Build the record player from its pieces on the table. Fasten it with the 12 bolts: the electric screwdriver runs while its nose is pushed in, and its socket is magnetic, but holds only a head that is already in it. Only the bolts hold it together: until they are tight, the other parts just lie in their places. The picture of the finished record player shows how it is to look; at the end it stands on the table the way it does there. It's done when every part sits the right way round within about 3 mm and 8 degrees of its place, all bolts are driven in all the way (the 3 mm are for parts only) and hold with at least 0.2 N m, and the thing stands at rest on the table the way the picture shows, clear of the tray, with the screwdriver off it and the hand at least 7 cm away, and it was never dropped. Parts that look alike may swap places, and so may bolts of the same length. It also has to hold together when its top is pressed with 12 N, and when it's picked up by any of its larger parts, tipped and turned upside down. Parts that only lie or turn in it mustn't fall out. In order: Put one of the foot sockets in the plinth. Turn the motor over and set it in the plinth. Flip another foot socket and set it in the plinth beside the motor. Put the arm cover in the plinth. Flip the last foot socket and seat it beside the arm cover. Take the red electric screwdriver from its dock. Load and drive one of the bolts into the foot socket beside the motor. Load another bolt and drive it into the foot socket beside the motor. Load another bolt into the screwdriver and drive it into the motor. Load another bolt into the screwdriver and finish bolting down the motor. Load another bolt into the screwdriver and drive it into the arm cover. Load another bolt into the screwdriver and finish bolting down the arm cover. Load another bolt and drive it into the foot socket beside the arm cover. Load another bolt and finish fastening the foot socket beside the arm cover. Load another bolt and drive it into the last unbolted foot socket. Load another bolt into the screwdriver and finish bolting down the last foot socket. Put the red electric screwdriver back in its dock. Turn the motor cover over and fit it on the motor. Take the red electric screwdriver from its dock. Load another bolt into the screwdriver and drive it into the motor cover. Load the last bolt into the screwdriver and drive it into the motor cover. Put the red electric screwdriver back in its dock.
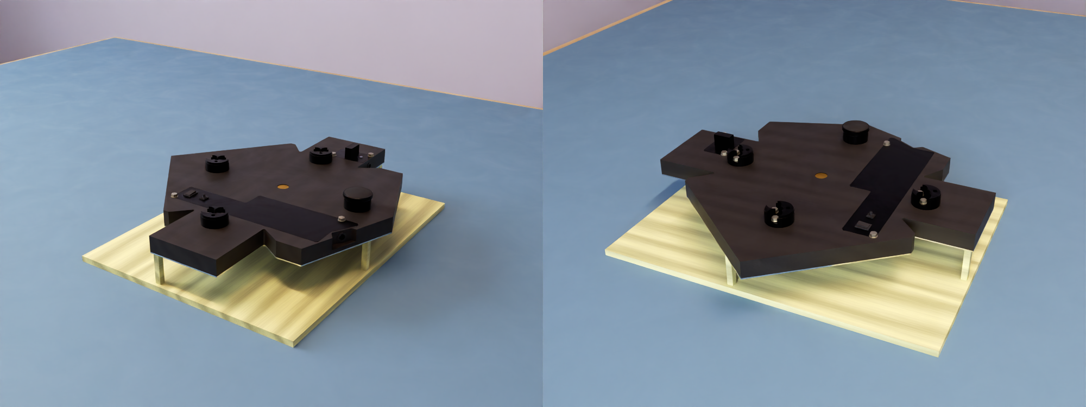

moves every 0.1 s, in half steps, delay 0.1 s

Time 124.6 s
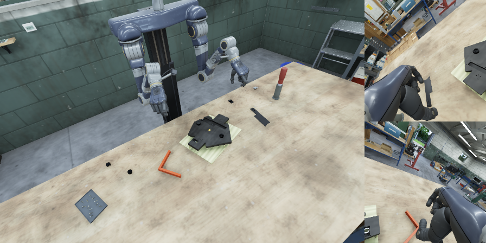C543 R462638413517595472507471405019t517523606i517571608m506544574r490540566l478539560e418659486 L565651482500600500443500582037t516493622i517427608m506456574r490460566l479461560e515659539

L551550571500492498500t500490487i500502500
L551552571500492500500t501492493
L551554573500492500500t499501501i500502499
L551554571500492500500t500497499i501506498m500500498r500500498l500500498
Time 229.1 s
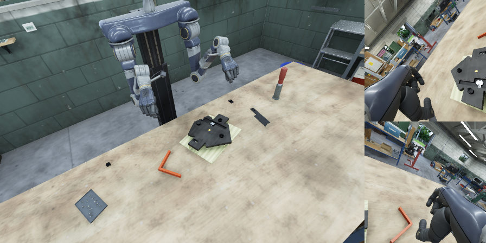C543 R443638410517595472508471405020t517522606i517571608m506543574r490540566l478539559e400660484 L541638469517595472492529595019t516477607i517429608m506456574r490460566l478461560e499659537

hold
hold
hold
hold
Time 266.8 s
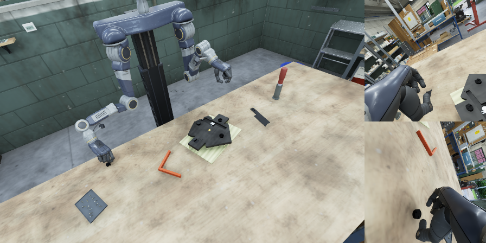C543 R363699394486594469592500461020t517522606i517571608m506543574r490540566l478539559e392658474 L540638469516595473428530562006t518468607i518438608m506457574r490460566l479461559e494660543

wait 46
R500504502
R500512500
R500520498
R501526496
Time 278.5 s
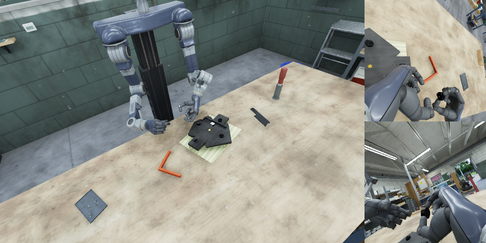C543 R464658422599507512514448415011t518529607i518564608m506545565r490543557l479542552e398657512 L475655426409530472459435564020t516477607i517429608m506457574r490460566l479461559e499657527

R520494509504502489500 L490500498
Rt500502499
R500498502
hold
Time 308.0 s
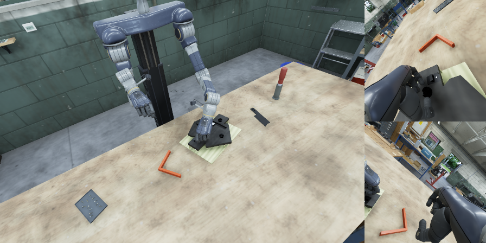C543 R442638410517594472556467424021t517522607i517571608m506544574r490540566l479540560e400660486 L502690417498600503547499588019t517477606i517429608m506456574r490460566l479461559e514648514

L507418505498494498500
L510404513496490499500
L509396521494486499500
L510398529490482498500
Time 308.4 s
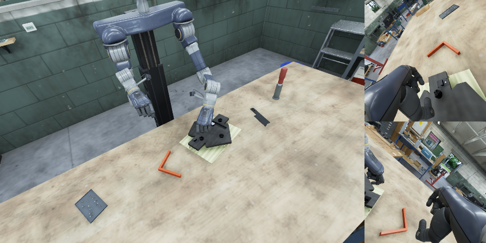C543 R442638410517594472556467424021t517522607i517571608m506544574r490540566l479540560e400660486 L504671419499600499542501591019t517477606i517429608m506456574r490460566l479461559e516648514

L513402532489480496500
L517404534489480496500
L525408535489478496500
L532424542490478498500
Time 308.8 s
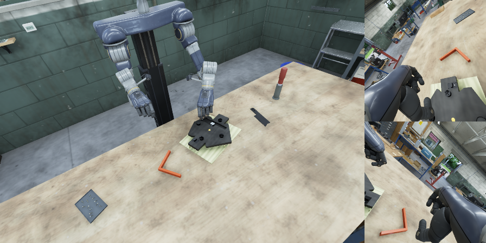C543 R442638410517594472556467424021t517522607i517571608m506544574r490540566l479540560e400660486 L507649425503599490528509596019t517477606i517429608m506456574r490460566l479461559e518648515

L538442553490480498500
L550466565489482496500
L557486574489482496500
L559496582492482497500
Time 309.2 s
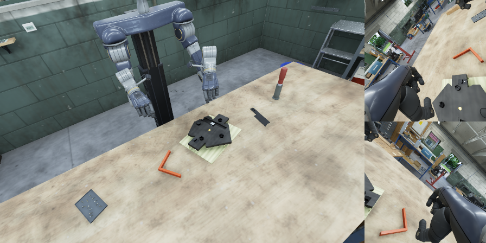C543 R442638410517595472556467424021t517522607i517571608m506544574r490540566l479540560e400660486 L517638437507598482513517598019t517477606i517429608m506456574r490460566l479461559e516651523

L557500587492484497500
L559500584492484497500
L558500580492484497500
L553502571493484497500
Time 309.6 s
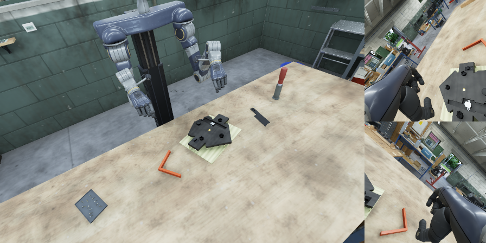C543 R442638410517594472556467424021t517522607i517571608m506544574r490540566l479540560e400660486 L531638456512596476500524597019t517477606i517429608m506456574r490460566l479461559e508657536

L546504562493486497500
L533504548495490497500
L521502531498494498500
L509500517
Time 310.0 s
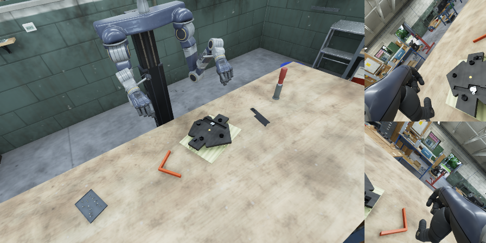C543 R442638410517594472556467424021t517522607i517571608m506544574r490540566l479540560e400660486 L540639468516595473492529595019t517477606i517429608m506456574r490460566l479461559e502659540

hold
hold
hold
hold
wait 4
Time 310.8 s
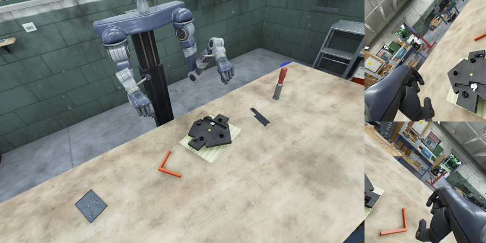C543 R442638410517594472556467424021t517522607i517571608m506544574r490540566l479540560e400660486 L541639469516595473491529595019t517477606i517429608m506456574r490460566l479461559e502659541

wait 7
B500501500
B501507500
B502516500
B502525499
B503533499
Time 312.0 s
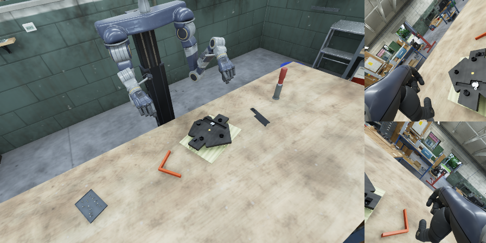C543 R447638412517595472555467423021t517522607i517571608m506544574r490540566l479540560e406660488 L545638471516595473492528596019t517477606i517429608m506456574r490460566l479461559e508659543

B504542499
L503500504 B505549500
B505554499
B506559499
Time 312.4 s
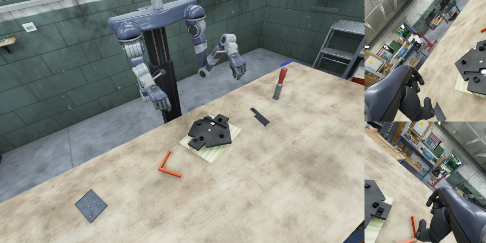C543 R466638422517594472555467423021t517522607i517571608m506544574r490540566l479540560e425660497 L565639480516595473492528596019t517477606i517429608m506456574r490460566l479461559e526659552

B506563499
B506565499
B506566499
B507566499
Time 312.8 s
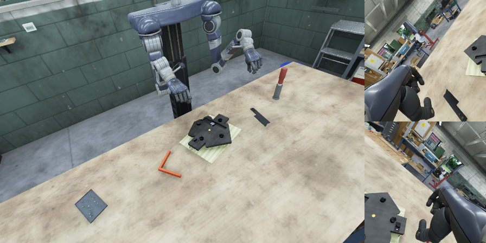C543 R492638434517594472555467423021t517522607i517571608m506544574r490540566l479540560e450660510 L591639492516595473492529596019t517477606i517429608m506456574r490460566l479461559e552659564

B507564499
B506561499
B505557499
B505552499
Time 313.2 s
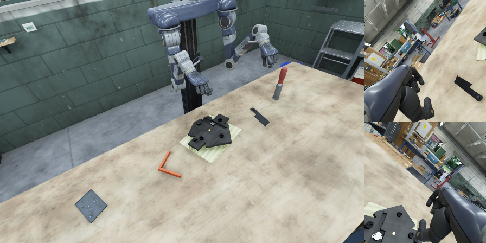C543 R517638446516595472555467423021t517522607i517571608m506544574r490540566l479540560e475660521 L616639503516595473492529596019t517477606i517429608m506456574r490460566l479461559e577659575

B504546499
B504538500
B503530500
B502521500
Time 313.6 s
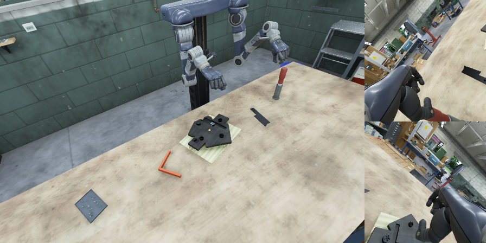C543 R532638453516594472555467423021t517522607i517571608m506544574r490540566l479540560e491660529 L632639511515595473492529596019t517477606i517429608m506456574r490460566l479461559e593659583

B501512499
hold
hold
hold
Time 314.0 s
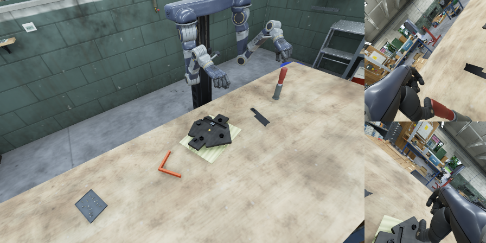C543 R534638454517594472555467423021t517522607i517571608m506544574r490540566l479540560e494660530 L634639512516595473493529596019t517477606i517429608m506456574r490460566l479461559e596659584

hold
hold
hold
hold
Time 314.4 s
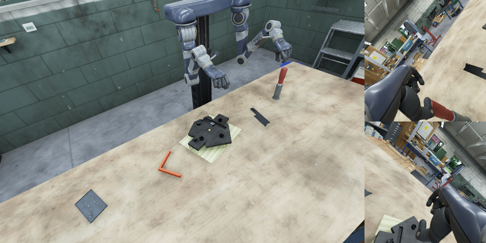C543 R534638454517594472555467423021t517522607i517571608m506544574r490540566l479540560e493660530 L634639512516595473493529596019t517477606i517429608m506456574r490460566l479461559e596659584

hold
hold
hold
hold
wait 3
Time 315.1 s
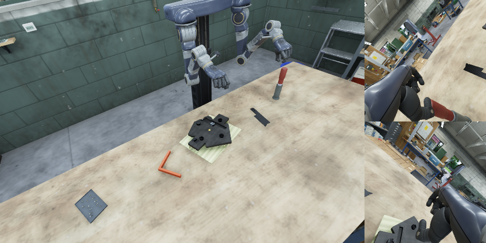C543 R534638454517594472555467423021t517522607i517571608m506544574r490540566l479540560e493660530 L634639512516595473493529596019t517477606i517429608m506456574r490460566l479461559e596659584

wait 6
Lt501502505i499496507m500500506r500501502
Lt501512514i500484515m499495524r499501516l501502507
Lt501524517i502472516m498472544r498487542l500498530
Lt498528512i503473509m497449544r498456553l497472547
Lt500525503i505485502m498444527r497441540l493439537
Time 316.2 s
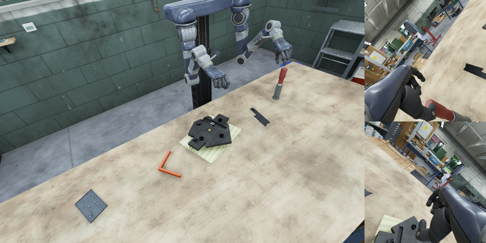C543 R534638454517594472555467423021t517522607i517571608m506544574r490540566l479540560e493660530 L634639512516595473493529596066t518498624i518402625m503434617r489450607l479460589e596659584

Lt498513499m501467509r499447516l494440515
Lt498506499i502496499m501482500r500474502
Lt498502500r500486498l498485494
hold
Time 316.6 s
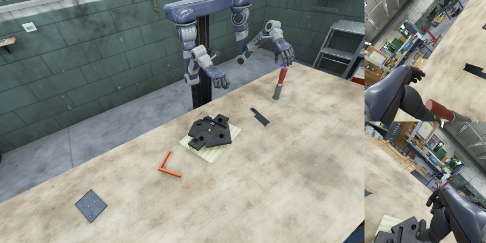C543 R534638454517594472555467423021t517522607i517571608m506544574r490540566l479540560e493660530 L634639512516595473493529596096t515512623i521395624m504396626r487398623l473400604e596659584

Li500499500
hold
Ll500499500
hold
hold
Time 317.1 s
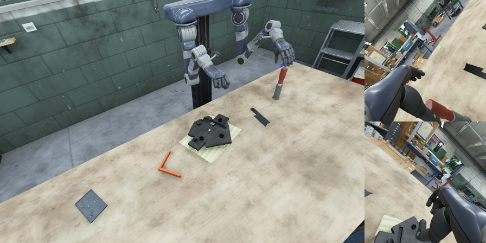C543 R534638454517594472555467423021t517522607i517571608m506544574r490540566l479540560e493660530 L634639512516595473493529596096t515512623i521394624m504394625r487393622l471396602e596659584

hold
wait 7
L500498502500500502500
L503498504497500508500
L509498507492498517500
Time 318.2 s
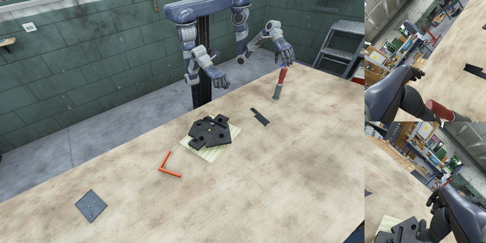C543 R534638454517594472555467423021t517522607i517571608m506544574r490540566l479540560e493660530 L634639512514595473492529596096t515512623i521394624m504394625r487393622l472396602e596658584

L516496512488496528500
L522492515484494541500
L529490518481494551500
L533490519478494558500
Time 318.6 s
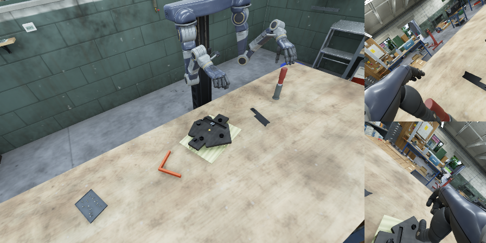C543 R534638454517594472555467423021t517522607i517571608m506544574r490540566l479540560e493660530 L637638514491593463481535592096t515512623i521394624m504394625r487393622l472396602e599658583

L531494522477494560500
L529502520477492560500
L527514516477492560500
L522528515477494560500
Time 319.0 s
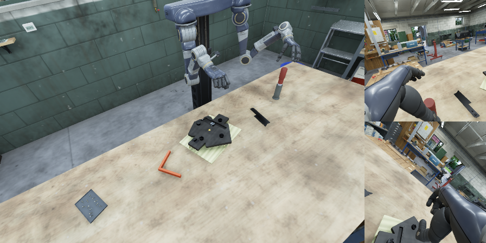C543 R534638454517594472555467423021t517522607i517571608m506544574r490540566l479540560e493660530 L643637517455572447459537584096t515512623i521394624m504394625r487393622l472396602e599658584

L518542513478494560500
L514554512478492560500
L509562509477492560500
L509562507478492558500
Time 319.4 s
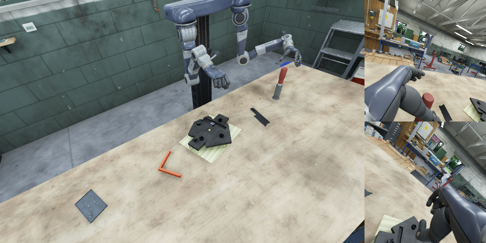C543 R534638454517594472555467423021t517522607i517571608m506544574r490540566l479540560e493660530 L646646519433534434440527575096t515512623i521394624m504394625r487393622l472396602e593659585

L507556507481494551500
L505548507484496543500
L503534506488496530500
L500520502493498519500
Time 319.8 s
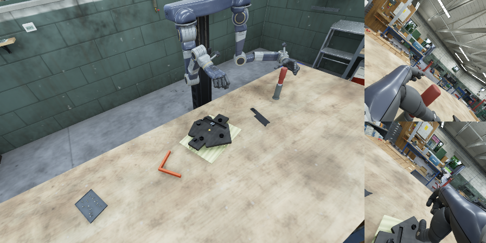C543 R534638454517594472555467423021t517522607i517571608m506544574r490540566l479540560e493660530 L648656520430499429429513570096t515512623i521394624m504394625r487393622l472396602e589659586

L498510500
L498502500500500502500
L498498502
hold
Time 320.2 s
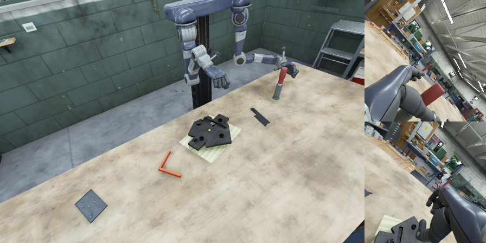C543 R534638454517594472555467423021t517522607i517571608m506544574r490540566l479540560e493660530 L648658520430493429428510569096t515512623i521394624m504394625r487393622l472396602e589659586

hold
hold
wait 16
L493498495
L488496488
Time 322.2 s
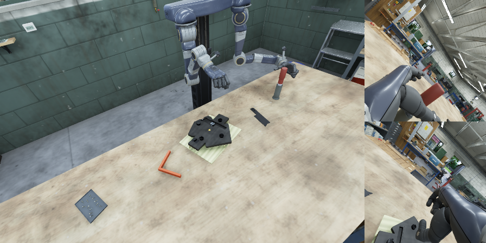C543 R534638454517594472555467423021t517522607i517571608m506544574r490540566l479540560e493660530 L648658520430493428428510569096t515512623i521394624m504394625r487393622l472396602e589660586

L478494477
L469494466498500498500
L459492457
L457488456
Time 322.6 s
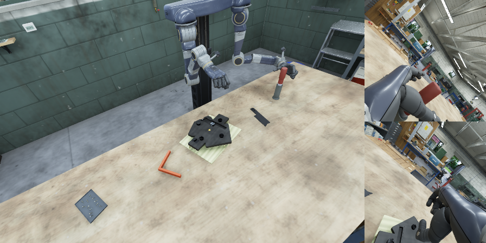C543 R534638454517594472555467423021t517522607i517571608m506544574r490540566l479540560e493660530 L643657514430493429428511569096t515512623i521394624m504394625r487393622l472396602e585660587

L460490459
L465494467
L472496474
L479496483
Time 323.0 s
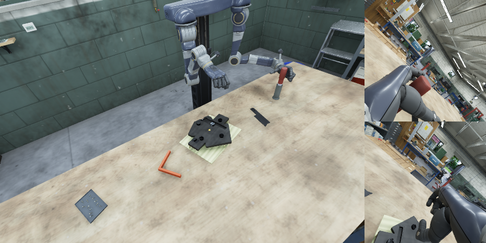C543 R534638454517594472555467423021t517522607i517571608m506544574r490540566l479540560e493660530 L634655505430493429429511569096t515512623i521394624m504394625r487393622l472396602e580660589

L486498490
L491500495
hold
hold
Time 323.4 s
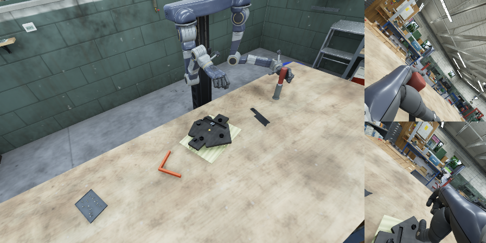C543 R534638454517594472555467423021t517522607i517571608m506544574r490540566l479540560e493660530 L632655503430493429428511569096t515512623i521394624m504394625r487393622l472396602e579660590

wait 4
Lt501499501i500505502
Lt506483504i500531502m500516499r500507501l500501500
Lt514454500i500562481m501552483r501537497l502518507
Lt515439490i499561450m501563458r502568467l505552499
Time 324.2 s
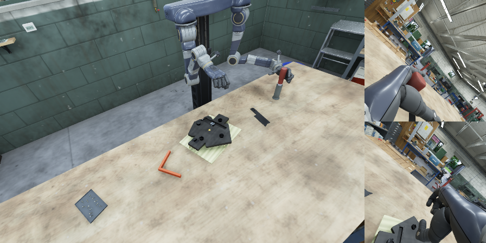C543 R534638454517594472555467423021t517522607i517571608m506544574r490540566l479540560e493660530 L632655503430493429428511569082t518505625i522413628m504403625r487397622l472397603e579660590

Lt511445480i495533441m501547446r503560441l507567471
Lt507468480i498503459m500517457r502532445l505548448
Lt504483487i502494484m500503477r500504467l501518454
Lt502488489i502495488m500500485r500498483l499498478
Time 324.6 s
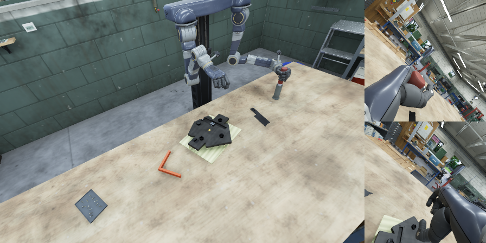C543 R534638454517594472555467423021t517522607i517571608m506544574r490540566l479540560e493660530 L632655502430493429429511569000t533444609i519463577m505461578r490465575l479466573e579660590

Lt500492492i502495486m500499485r500496483l499494481
Lt499490492i502494486m500498484r500495482l499495482
Lt499490493i502493484m500497483r500494481l499492478
Lt500491494i502492484m500496482r500493480l498491478
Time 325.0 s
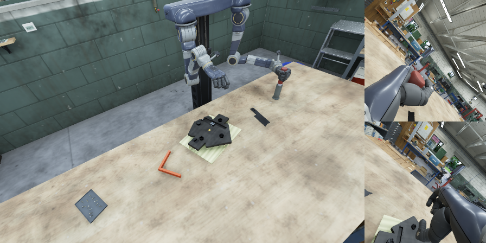C543 R534638454517594472555467423021t517522607i517571608m506544574r490540566l479540560e493660530 L631655502430492429428511569000t534439603i520463576m505462577r490466573l479467571e579660590

Lt500490494i501492483m500495481r500492479l499490478
Lt500492495m500495480r500491479l498490478
Lm500494479r499490480l498490477
Lt499491495i501492482l499492478
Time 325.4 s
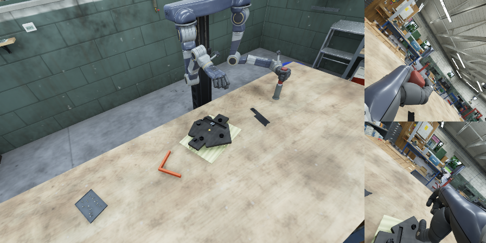C543 R534638454517594472555467423021t517522607i517571608m506544574r490540566l479540560e493660530 L631655502430492429429512569000t535438603i520464575m505462576r491467572l479468571e579660590

Li501492483m501494478r499491478
Lr499490479l500492477
Lt499490494i502492482r500491477
Lt499489494m500493479r500490478
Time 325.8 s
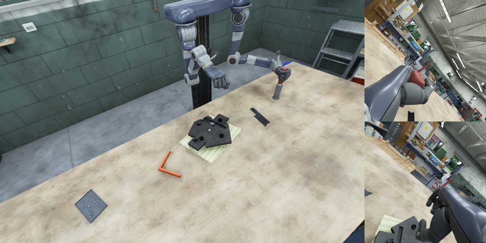C543 R534638454517595472555467423021t517522607i517571608m506544574r490540566l479540560e493660530 L631655502430492429429512569000t535438603i520464575m506463576r491467572l480469570e579660590

Lt499489493m500494477r500491476l499491477
Lt498488493i501492482m500493478l499491476
Lt498488492m500494476r499490477
Lt498487492i501492481m500493477r499490476l499491476
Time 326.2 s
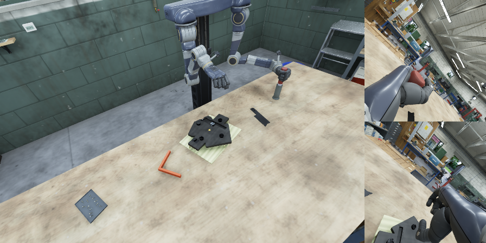C543 R534638454517595472555467423021t517522607i517571608m506544574r490540566l479540560e493660530 L632655502430492429429512569000t535437603i520464574m506463575r491468571l480469569e579660589

Lt498487491l499491476
Lt497486491m500493476
Lt497486490i501492481r499490476l499491475
Li501492480
Lr499490475
hold
Li501492480m499493476
hold
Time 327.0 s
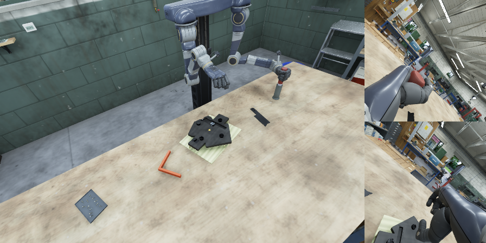C543 R534638454517595472555467423021t517522607i517571608m506544574r490540566l479540560e493660530 L631655502430492429429512569000t535436603i519465574m505464575r491470570l480471568e580660589

Li501493479
Lt498487491
Lm500493476
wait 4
Li502493479
Lt498488491
hold
hold
Lt497488492i501493478
Lt497488493
hold
hold
Lt497488492r498488476
Lt497488492
hold
L501494506
L501488506t498488493l498490476
L501476504
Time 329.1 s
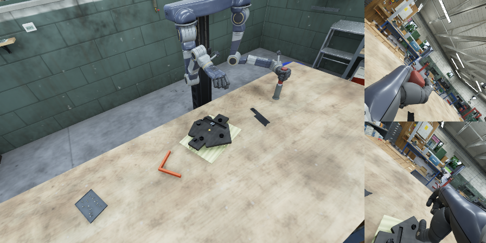C543 R534638454517595472555467423021t517522607i517571608m506544574r490540566l479540560e493660530 L631655502430492429429512569000t535437603i519465573m505464575r491470570l480471568e579660590

L500464502502498500500
L498452500l498490477
L498444498
L498434498r499488476
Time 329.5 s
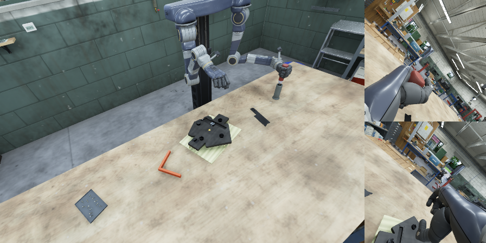C543 R534638455517594472555467423021t517522607i517571608m506544574r490540566l479540560e494660530 L632646502430492429428511569000t535437604i519465573m505464575r491470570l480471568e579660590

L498426500
L494424501i502492478
L488428500
L471436494
